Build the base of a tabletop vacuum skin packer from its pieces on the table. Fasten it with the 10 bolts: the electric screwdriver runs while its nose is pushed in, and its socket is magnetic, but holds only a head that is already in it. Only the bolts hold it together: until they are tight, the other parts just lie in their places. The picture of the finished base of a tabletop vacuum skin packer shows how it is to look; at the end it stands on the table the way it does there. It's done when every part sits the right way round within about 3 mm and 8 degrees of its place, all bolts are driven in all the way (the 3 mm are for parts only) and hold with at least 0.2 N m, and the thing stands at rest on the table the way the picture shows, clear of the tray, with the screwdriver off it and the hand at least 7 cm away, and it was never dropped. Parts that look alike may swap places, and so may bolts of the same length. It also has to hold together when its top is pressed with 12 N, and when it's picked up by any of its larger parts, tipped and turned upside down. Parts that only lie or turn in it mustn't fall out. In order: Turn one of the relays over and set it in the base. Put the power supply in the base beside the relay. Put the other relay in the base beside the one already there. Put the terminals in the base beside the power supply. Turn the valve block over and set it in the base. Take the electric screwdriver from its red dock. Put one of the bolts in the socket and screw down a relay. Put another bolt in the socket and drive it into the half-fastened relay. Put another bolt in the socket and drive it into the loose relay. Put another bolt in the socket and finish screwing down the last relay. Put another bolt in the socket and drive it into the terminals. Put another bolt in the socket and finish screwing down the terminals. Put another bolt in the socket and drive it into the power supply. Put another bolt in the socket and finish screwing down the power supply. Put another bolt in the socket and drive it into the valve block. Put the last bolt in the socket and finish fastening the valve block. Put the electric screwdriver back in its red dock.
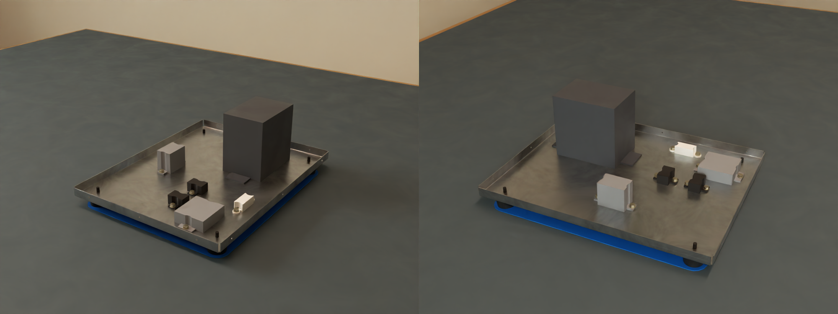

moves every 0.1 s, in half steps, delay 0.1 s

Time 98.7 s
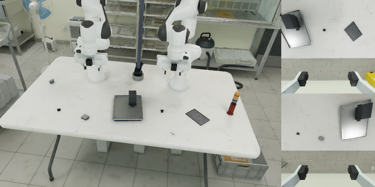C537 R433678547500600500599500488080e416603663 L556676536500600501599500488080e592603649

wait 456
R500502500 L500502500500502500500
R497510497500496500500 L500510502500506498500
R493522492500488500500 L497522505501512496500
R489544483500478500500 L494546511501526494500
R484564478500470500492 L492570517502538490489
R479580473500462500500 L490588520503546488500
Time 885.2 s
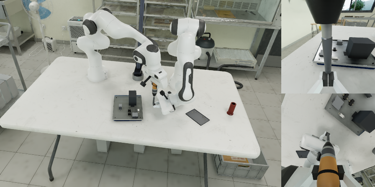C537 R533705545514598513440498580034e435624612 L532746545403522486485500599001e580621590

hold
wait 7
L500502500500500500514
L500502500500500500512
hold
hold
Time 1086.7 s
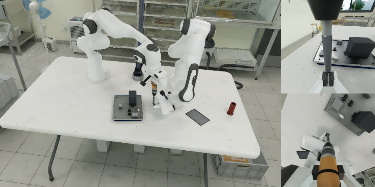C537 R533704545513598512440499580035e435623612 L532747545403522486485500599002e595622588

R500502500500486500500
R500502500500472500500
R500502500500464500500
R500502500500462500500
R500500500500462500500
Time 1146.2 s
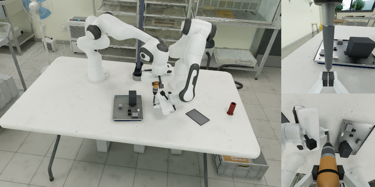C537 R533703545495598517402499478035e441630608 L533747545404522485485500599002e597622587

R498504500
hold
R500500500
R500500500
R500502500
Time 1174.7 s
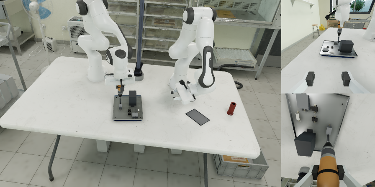C537 R474722561495598517402499478035e422607638 L563727550404522486485500599054e601609611

R500502500
R500502500
R500502500
R502504500
hold
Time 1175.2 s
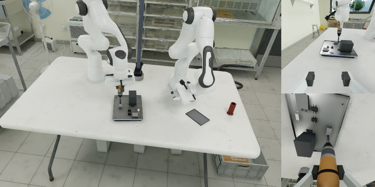C537 R474723561495598517402499478035e422607638 L563727550404522486485500599054e601609611

hold
hold
hold
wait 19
R500500500
R500504500
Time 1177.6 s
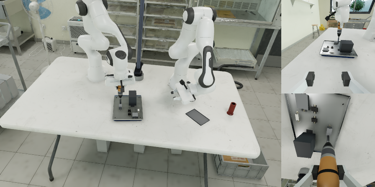C537 R474723561495599517402499478035e422607637 L563727550404522486485500599054e601609611

R500506500
R500508500
R500510500
hold
hold
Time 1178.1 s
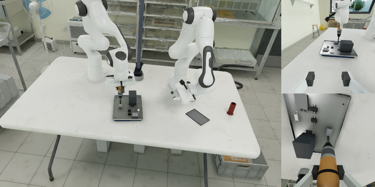C537 R474724561495598517402499478035e422608636 L563727550404522486485500599054e601609611

R500506502500500500500
hold
hold
R500508502
hold
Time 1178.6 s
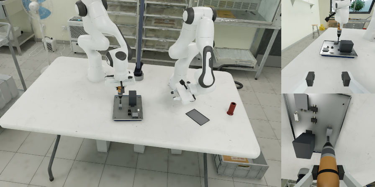C537 R474725561495598517402499478035e422608636 L563727550404522486485500599054e601609611

hold
hold
hold
hold
R500508502
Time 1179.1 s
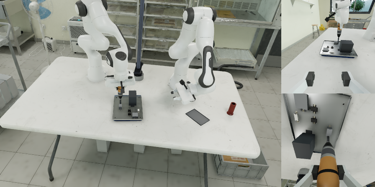C537 R474725561495598517402499478035e422608635 L563727550404522486485500599054e601609611

hold
hold
hold
hold
R500508502
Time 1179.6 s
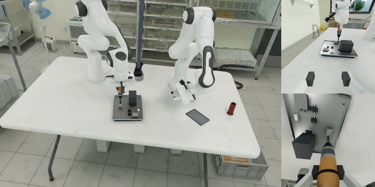C537 R474725561495598517402499478035e422608635 L563727550404522486485500599054e601609611

hold
hold
hold
hold
hold
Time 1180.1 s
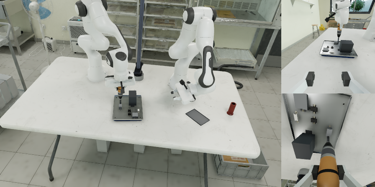C537 R474725561495598517402499478035e422608635 L563727550404522486485500599054e601609611

R498508502
hold
hold
hold
hold
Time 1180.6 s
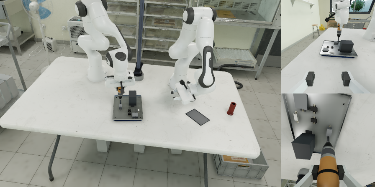C537 R474725561495598517402499478035e422608635 L563727550404522486485500599054e601609611

hold
R500508502
hold
hold
hold
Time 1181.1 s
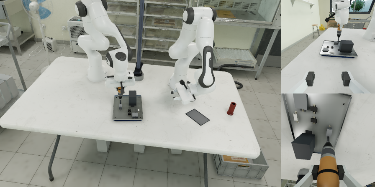C537 R474726561495598517402499478035e422608635 L563727550404522486485500599054e601609611

hold
hold
hold
R500508502
hold
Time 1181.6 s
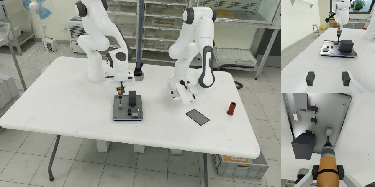C537 R474726561495598517403499478035e422608635 L563727550404522486485500599054e601609611

hold
hold
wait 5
Re512500503
hold
R500506502
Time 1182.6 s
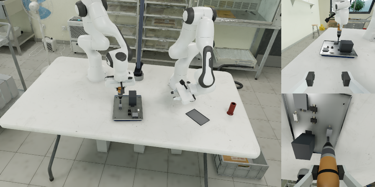C537 R474726561495598517402499478035e423608635 L563727550404522486485500599054e601609611

hold
hold
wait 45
L491484492501512504500
R500504500 L478464481502530511500
R500498500 L464444470502544519500
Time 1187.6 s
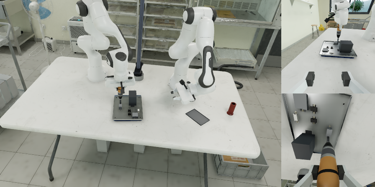C537 R474726561495598517402499478035e423608636 L562724549402520492492499600054e601609609

R500492502 L457432464504552528500
R500484502 L462436467504548531500
R500472502 L469448475504538531500
R502460502 L481468486503520523500
R504460501500504500500 L493486494
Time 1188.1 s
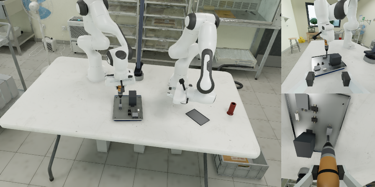C537 R474721562495598517402499478035e424607640 L553709541405497531531499595054e604617596

R515462497498514500500 L500496498499500504500
R528468494498526502500 L500500498500500502500
R545474489495540503500
R558480486495554503500
R569482484494562501500
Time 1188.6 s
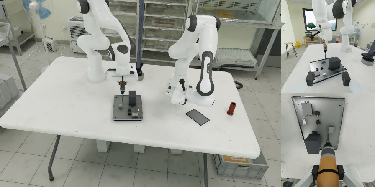C537 R481713560498599515400497503035e424607640 L552708541405494532532500595054e604617596

R573482483494564501500
R575480483494564501500
R574482481494564499500
R574482481494566499500
R571482483497566497500
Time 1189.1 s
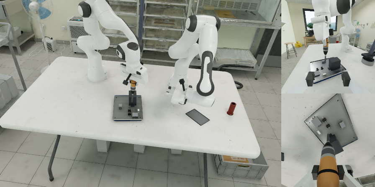C537 R501708555504600509421498561035e427610633 L552708541405494532532500595054e604617596

R573482483497564497500
R574484479499564496500
R576484479499566496500
R574482479499566496500
R574480481499564494500
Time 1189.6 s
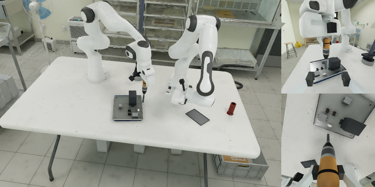C537 R521704550510599503472500596035e434615625 L552708541405494532532500595054e604617596

R572480481500564492500
R567482484500558492500
R558486488501550494500
R541492492501536496500
R523494497499520496500
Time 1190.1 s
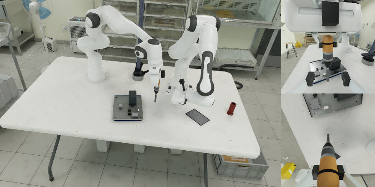C537 R538700546516599497526499597035e441620620 L552708541405494532532500595054e604617596

R509496498498508498500
hold
hold
hold
hold
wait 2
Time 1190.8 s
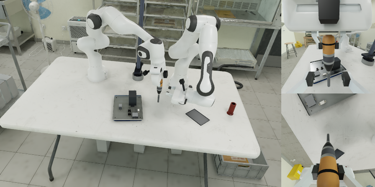C537 R540700545517598495532499595035e441620620 L553708541405494532532500595054e604617596

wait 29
L498500502
L491500502
L482502506500500500503
L469502512
L458502516
L455502517500500500496
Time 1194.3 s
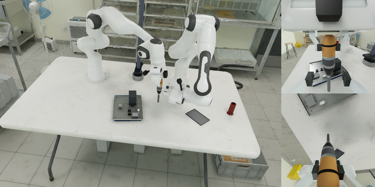C537 R540700545517598496532499595035e441620620 L546709543406494532532500595057e602616596

L460502516
L466500513
L471500510
L480500506
L487498505
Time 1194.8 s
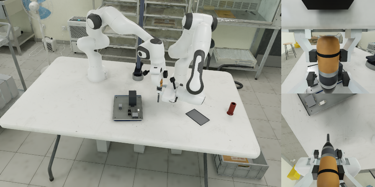C537 R540700545517598496532499595035e441620620 L537709546405494532532500595052e599615598

L493498503
L496500501500500500460
L500500500500500500460
L500500500500500500460
L500500500500500500465
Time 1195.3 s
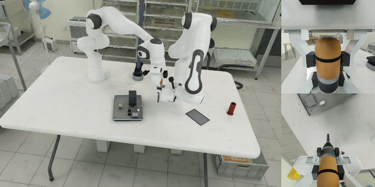C537 R540700545517598495532499595035e441620620 L537709547405494532532500595035e598615598

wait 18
R500500500500502500521
hold
hold
R500498500500500500500
hold
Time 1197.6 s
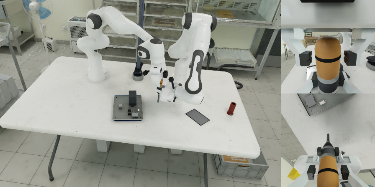C537 R540700545517598495532499595056e441620620 L537709547405494532532500595035e599615598

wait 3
R500496500
R498480502
R493460503
R489446502
R489444502
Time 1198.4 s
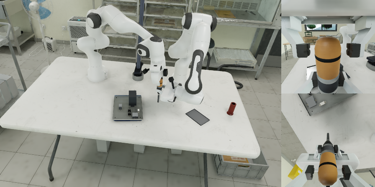C537 R539694546517598495532499595056e440618623 L537709547405494532532500595035e599615598

R491452502500500500500
R493464503
R496482499
hold
hold
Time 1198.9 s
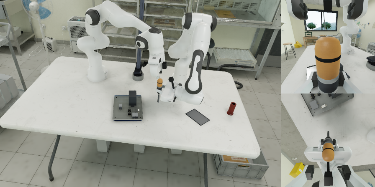C537 R538684546517598495532499595056e438616625 L537709547405494532532500595035e599615598

hold
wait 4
R498500500 L504498499
R490502500 L510498500500498500500
R474506497 L522498501500494500500
R450512493 L543498501500488500500
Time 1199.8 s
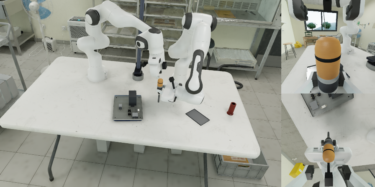C537 R536685546517598495532499595056e437615626 L538709547405494531531500595035e599614599

R426518490502500502500 L563498501500484500500
R411522485 L577498504500480500500
R401524483501502504500 L585498506500478500500
R397524482501502504500 L591500503500476500500
R397522484501500504500 L593500504500476500500
